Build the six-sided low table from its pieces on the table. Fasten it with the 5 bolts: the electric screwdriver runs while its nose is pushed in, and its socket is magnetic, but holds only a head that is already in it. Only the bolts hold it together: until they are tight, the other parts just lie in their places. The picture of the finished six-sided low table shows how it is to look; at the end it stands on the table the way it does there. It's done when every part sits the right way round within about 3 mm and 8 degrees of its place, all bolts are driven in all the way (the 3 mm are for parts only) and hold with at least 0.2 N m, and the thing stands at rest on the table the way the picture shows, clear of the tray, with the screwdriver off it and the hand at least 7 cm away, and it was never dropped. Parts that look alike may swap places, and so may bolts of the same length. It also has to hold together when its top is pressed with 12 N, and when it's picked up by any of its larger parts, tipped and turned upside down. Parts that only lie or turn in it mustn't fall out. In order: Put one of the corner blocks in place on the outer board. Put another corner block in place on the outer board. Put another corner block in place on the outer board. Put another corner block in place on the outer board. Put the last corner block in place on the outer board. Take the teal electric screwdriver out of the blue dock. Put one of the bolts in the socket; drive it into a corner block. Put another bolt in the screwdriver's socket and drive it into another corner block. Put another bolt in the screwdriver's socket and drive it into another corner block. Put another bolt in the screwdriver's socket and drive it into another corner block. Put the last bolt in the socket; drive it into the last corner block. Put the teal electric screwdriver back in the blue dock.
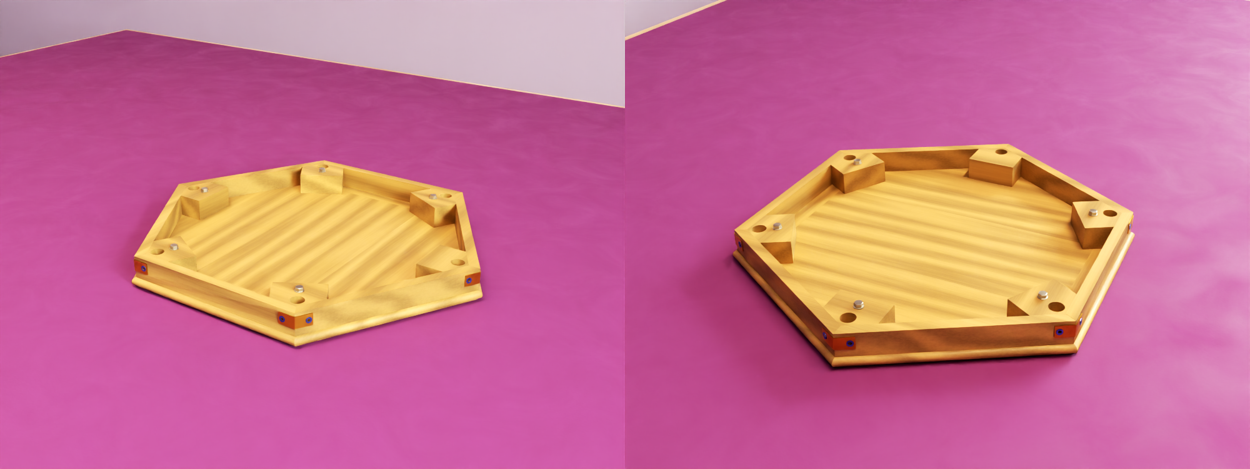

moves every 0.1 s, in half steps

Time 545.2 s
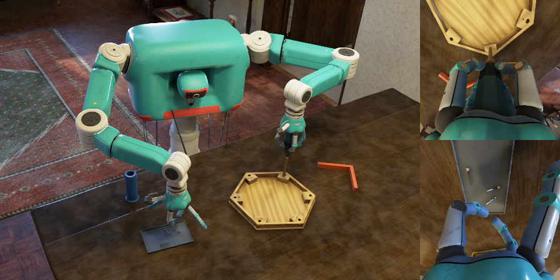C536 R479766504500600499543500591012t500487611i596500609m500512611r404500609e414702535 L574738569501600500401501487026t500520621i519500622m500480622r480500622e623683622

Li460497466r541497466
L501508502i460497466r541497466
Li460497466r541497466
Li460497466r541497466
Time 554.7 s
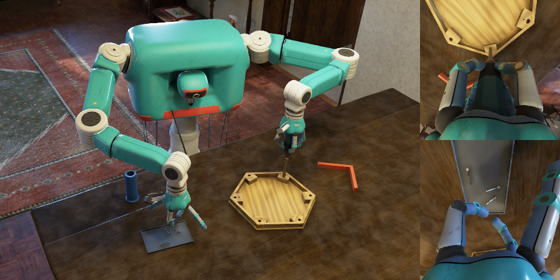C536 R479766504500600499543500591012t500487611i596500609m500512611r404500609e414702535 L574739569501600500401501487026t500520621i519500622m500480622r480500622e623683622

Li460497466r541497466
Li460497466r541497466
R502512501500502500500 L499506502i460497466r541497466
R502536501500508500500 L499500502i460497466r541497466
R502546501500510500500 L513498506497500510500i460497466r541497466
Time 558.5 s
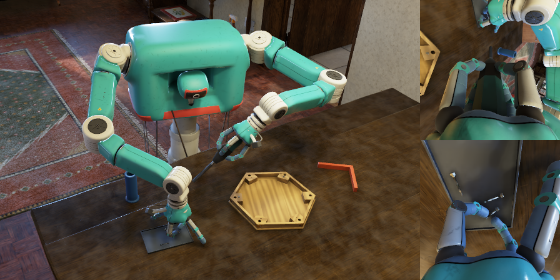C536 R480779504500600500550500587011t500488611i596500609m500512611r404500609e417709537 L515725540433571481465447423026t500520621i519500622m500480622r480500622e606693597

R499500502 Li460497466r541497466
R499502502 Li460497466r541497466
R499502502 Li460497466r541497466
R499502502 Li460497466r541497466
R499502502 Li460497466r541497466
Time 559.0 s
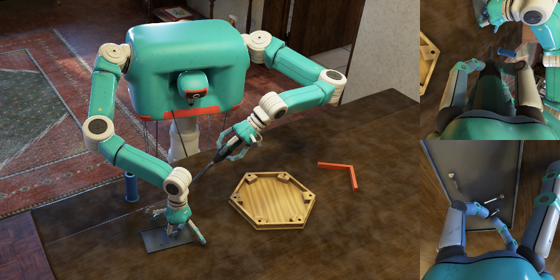C536 R480780504500600500550500587011t500488610i596500609m500512610r404500609e418709537 L515725540433571481465447423026t500520621i519500622m500480622r480500622e606693597

R499502502m500501501 Li460497466r541497466
Rt500499501 Li460497466r541497466
Rt500504501m500496501 Li460497466r541497466
Li460497466r541497466
Li460497466r541497466
Rt500504501m500496501 Li460497466r541497466
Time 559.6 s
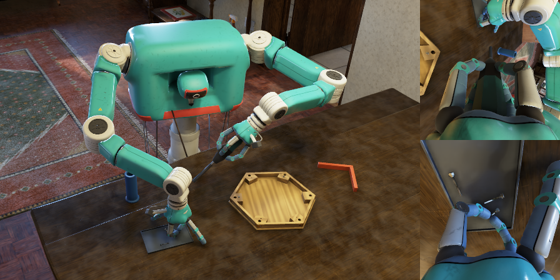C536 R480780504500600500550500587003t500492610i596500609m500508610r404500609e418709537 L515725540433571481465447423026t500520621i519500622m500480622r480500622e606693597

Rt500504501m500496501 Li460497466r541497466
Rt500504501m500496501 Li460497466r541497466
Rt500499500m500499500 Li460497466r541497466
Rt500501498i498500502m500496497r502500502 Li460497466r541497466
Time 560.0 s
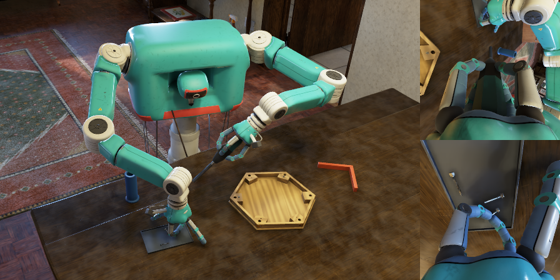C536 R480780504500600500550500587000t500495611i596500609m500506611r404500609e418709537 L515725540433571481465447423026t500520621i519500622m500480622r480500622e606693597

Rt500502497i495500504m500496496r505500504 Li460497466r541497466
Rt500503498m500496497 Li460497466r541497466
Ri495500504r505500504 Li460497466r541497466
Ri495500504r505500504 Li460497466r541497466
Ri495500504r505500504 Li460497466r541497466
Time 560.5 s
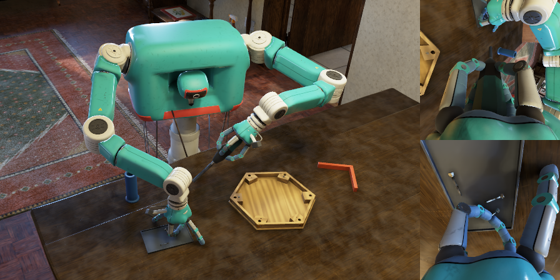C536 R480780504500600500550500587000t500494610i590500613m500506610r410500613e418709537 L515725540433571481465447423026t500520621i519500622m500480622r480500622e606693597

Rr505500504 Li460497466r541497466
Ri497500502r504500503 Li460497466r541497466
Rt500503499m500495497r503500502 Li460497466r541497466
Ri497500502m500494496 Li460497466r541497466
Rt500504498i495500504m500493496r504500503 Li460497466r541497466
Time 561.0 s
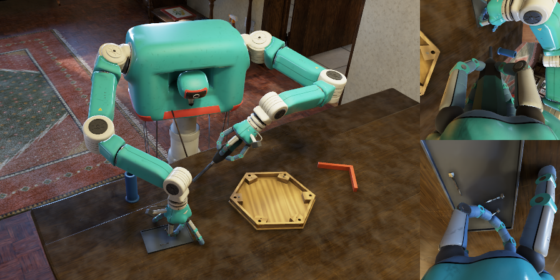C536 R480780504500600500550500587000t500495610i590500614m500506610r411500614e418709537 L515725540433571481465447423026t500520621i519500622m500480622r480500622e606693597

Rt500504497m500492494r506500504 Li460497466r541497466
Li460497466r541497466
Ri496500503 Li460497466r541497466
Li460497466r541497466
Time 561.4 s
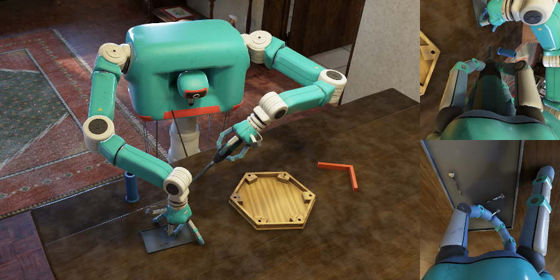C536 R480780504500600500550500587000t500495610i589500615m500506610r411500615e418709537 L515725540433571481465447423026t500520621i519500622m500480622r480500622e606693597

Ri496500503 Li460497466r541497466
Li460497466r541497466
Li460497466r541497466
Li460497466r541497466
Li460497466r541497466
Li460497466r541497466
Li460497466r541497466
Li460497466r541497466
Li460497466r541497466
Li460497466r541497466
Li460497466r541497466
Li460497466r541497466
Li460497466r541497466
Li460497466r541497466
Li460497466r541497466
Li460497466r541497466
Li460497466r541497466
Li460497466r541497466
Li460497466r541497466
Li460497466r541497466
Li460497466r541497466
R498498501m500491493 Li460497466r541497466
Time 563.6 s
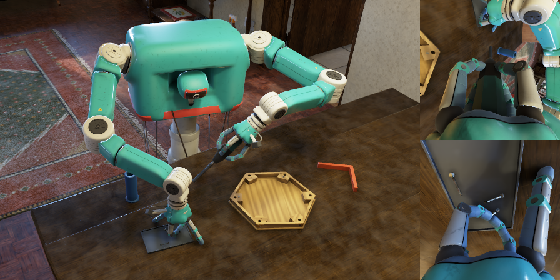C536 R480780504500600500550500587000t500495610i589500615m500506610r411500615e418709537 L515725540433571481465447423026t500520621i519500622m500480622r480500622e606693597

R499492502t500505497 Li460497466r541497466
R499484502r506500504 Li460497466r541497466
R501474502r506500504 Li460497466r541497466
R499458502498498499500r505500503 Li460497466r541497466
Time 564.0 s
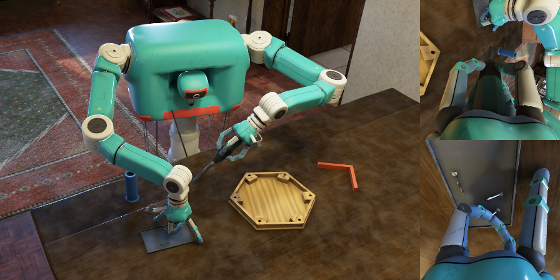C536 R480777504500600500550500587000t500495610i585500617m500506610r417500618e417708537 L515725540433572481465447423026t500520621i519500622m500480622r480500622e606693597

R498440501499492498500 Li460497466r541497466
R497438495500470494500 Li460497466r541497466
R499454489497438489500t500502498m500494495 Li460497466r541497466
R499466483496418484500t500501499i502500499m500495496r499500499 Li460497466r541497466
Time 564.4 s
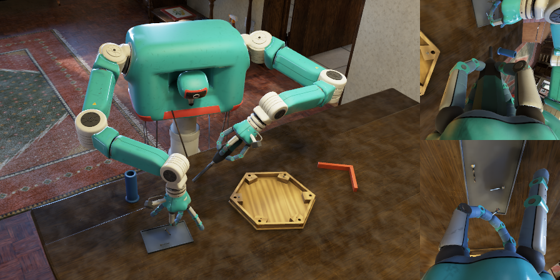C536 R480766502505600499527500596000t500495610i585500617m500506610r420500620e413702535 L515725540433571481465447423026t500520621i519500622m500480622r480500622e606693597

R497474480497412482500i503500498r497500498 Li460497466r541497466
R499478483495410482500i504500497 Li460497466r541497466
R498480485492410483500t500502499m500495497r496500498 Li460497466r541497466
R496480493489412482500r497500498 Li460497466r541497466
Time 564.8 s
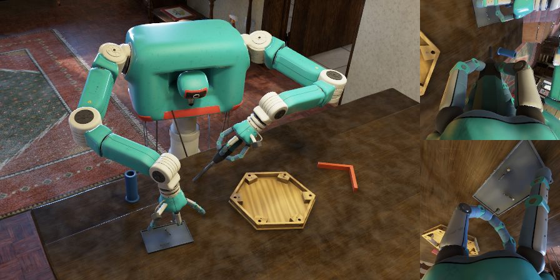C536 R480761498517598503461504592000t500495610i587500616m500505610r417500618e409700535 L515725540433571481465447423026t500520621i519500622m500480622r480500622e606693597

R491482504483412478500i503500498 Li460497466r541497466
R488486513481412478500r499500499 Li460497466r541497466
R487488517479414479500 Li460497466r541497466
R489490518477414479500 Li460497466r541497466
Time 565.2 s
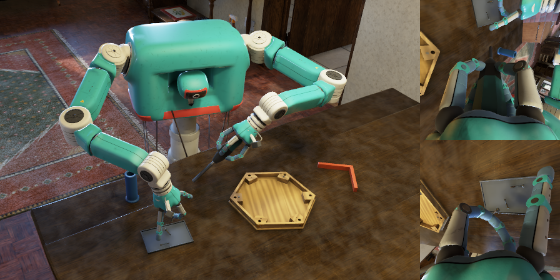C536 R478758500530595506415524547000t500495610i589500614m500505610r415500617e401701536 L515725540433571481465447423026t500520621i519500622m500480622r480500622e606693597

R489490518478414477500 Li460497466r541497466
R486490521474416476500 Li460497466r541497466
R486490525469418476500 Li460497466r541497466
R485492529466420475500 Li460497466r541497466
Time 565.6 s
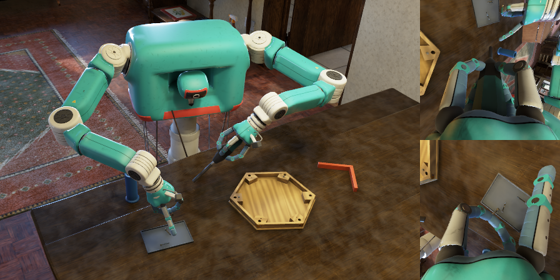C536 R476757504541591510411542481000t500495610i590500614m500505610r415500617e393703539 L515725540433571481465447423026t500520621i519500622m500480622r480500622e606693597

R485494531464420473500 Li460497466r541497466
R484496535462420472500t500502499 Li460497466r541497466
R483496537462420474500 Li460497466r541497466
R481498542458424473500 Li460497466r541497466
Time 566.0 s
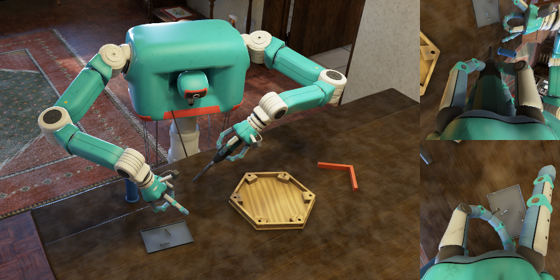C536 R472756512552584513450543425000t500495610i590500614m500505610r415500617e384706543 L515725540433571481465447423026t500520621i519500622m500480622r480500622e606693597

R478500552454426472500 Li460497466r541497466
R476502562452428471500m500495496 Li460497466r541497466
R475502565451430469500 Li460497466r541497466
R483502566451430469500 Li460497466r541497466
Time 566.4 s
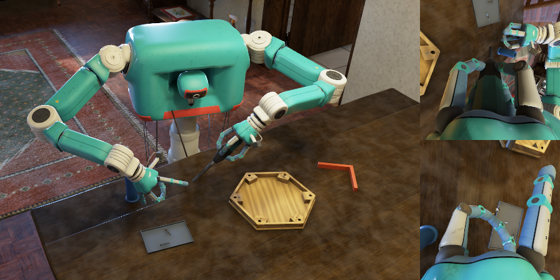C536 R468757522561578515499519402000t500496610i590500614m500505610r415500617e372710552 L515725540433571481465447423026t500520621i519500622m500480622r480500622e606693597

R498502562452432471500 Li460497466r541497466
R526500545461448476500 Li460497466r541497466
R560496522481474488500 Li460497466r541497466
R574492503495490496500 Li460497466r541497466
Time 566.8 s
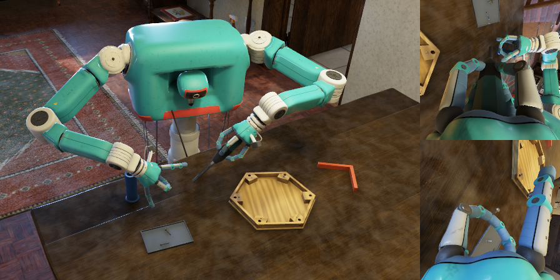C536 R473757534568571519542485410000t500496610i590500614m500505610r415500617e372715554 L515725540433572481465447423026t500520621i519500622m500480622r480500622e606693597

R567492492 Li460497466r541497466
R547494489 Li460497466r541497466
R533492487 Li460497466r541497466
R520492489 Li460497466r541497466
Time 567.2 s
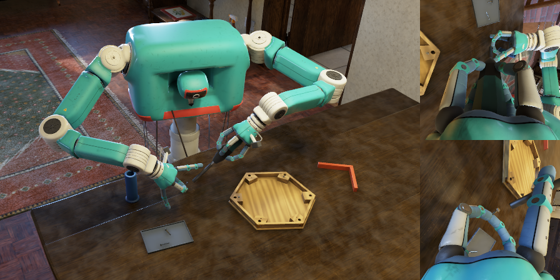C536 R485756531568571520543484411000t500496610i590500614m500505610r415500617e382718549 L515725540433572481465447423026t500520621i519500622m500480622r480500622e606693597

R509494496 Li460497466r541497466
Li460497466r541497466
Li460497466r541497466
Li460497466r541497466
Li460497466r541497466
Li460497466r541497466
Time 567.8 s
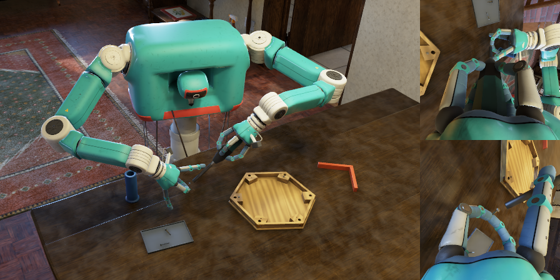C536 R486756531568571520543484411000t500496610i590500614m500505610r415500617e384718548 L515725540433571481465447423026t500520621i519500622m500480622r480500622e606693597

Li460497466r541497466
Li460497466r541497466
Li460497466r541497466
Li460497466r541497466
Li460497466r541497466
Li460497466r541497466
Li460497466r541497466
Li460497466r541497466
Li460497466r541497466
Li460497466r541497466
Li460497466r541497466
Li460497466r541497466
Li460497466r541497466
Li460497466r541497466
Li460497466r541497466
Li460497466r541497466
Li460497466r541497466
Li460497466r541497466
Li460497466r541497466
Li460497466r541497466
Li460497466r541497466
Li460497466r541497466
Li460497466r541497466
Li460497466r541497466
Li460497466r541497466
Li460497466r541497466
Li460497466r541497466
Li460497466r541497466
Li460497466r541497466
Li460497466r541497466
Li460497466r541497466
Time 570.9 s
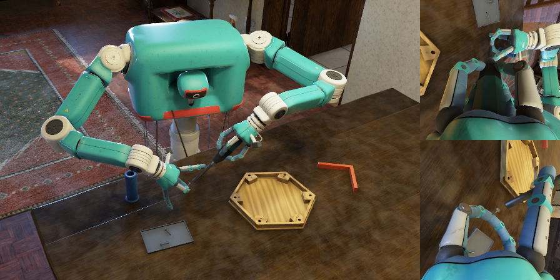C536 R486756531568571520543484411000t500496610i590500614m500505610r415500617e384718548 L515725540433572481465447423026t500520621i519500622m500480622r480500622e606693597

Li460497466r541497466
Li460497466r541497466
Li460497466r541497466
Li460497466r541497466
Li460497466r541497466
Li460497466r541497466
Li460497466r541497466
Li460497466r541497466
Li460497466r541497466
Li460497466r541497466
Li460497466r541497466
Li460497466r541497466
Li460497466r541497466
Li460497466r541497466
Li460497466r541497466
Li460497466r541497466
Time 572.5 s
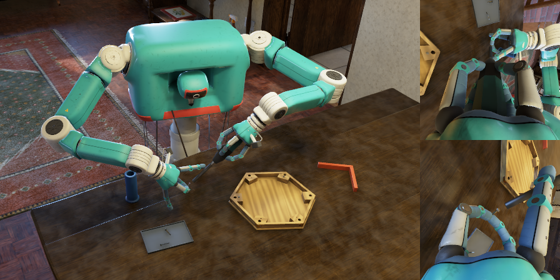C536 R486756531568571520543484411000t500496610i590500614m500505610r415500617e384718548 L515725540433572481465447423026t500520621i519500622m500480622r480500622e606693597

Li460497466r541497466
Li460497466r541497466
Li460497466r541497466
Li460497466r541497466
Li460497466r541497466
Li460497466r541497466
Li460497466r541497466
Li460497466r541497466
Li460497466r541497466
Lt500472481i460497466r541497466
Li460497466r541497466
Li460497466r541497466
Li460497466r541497466
Li460497466r541497466
Li460497466r541497466
Li460497466r541497466
Li460497466r541497466
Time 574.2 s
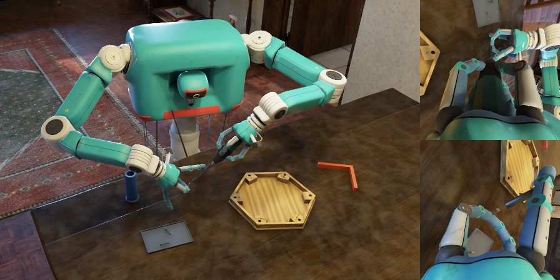C536 R486756531568571520543484411000t500496610i590500614m500505610r415500617e384718548 L515725540433572481465447423026t500520621i520500622m500480622r480500622e606693597

Li460497466r541497466
Li460497466r541497466
Li460497466r541497466
Li460497466r541497466
Li460497466r541497466
Li460497466r541497466
Li460497466r541497466
Li460497466r541497466
Li460497466r541497466
Li460497466r541497466
Li460497466r541497466
Li460497466r541497466
Li460497466r541497466
Li460497466r541497466
Li460497466r541497466
Li460497466r541497466
Li460497466r541497466
Li460497466r541497466
Li460497466r541497466
Li460497466r541497466
Li460497466r541497466
Li460497466r541497466
Rr501500500 Li460497466r541497466
Li460497466r541497466
Li460497466r541497466
